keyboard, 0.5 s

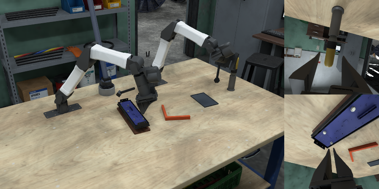R 5 763 1229, 30 95 -8, 11 5 99, 11. L 517 686 1606, 69 38 62, -66 -2 75, 66. Camera 853, 0 48 88, 100 0 0

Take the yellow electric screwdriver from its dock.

L> d20 f4 w16 l1 x1
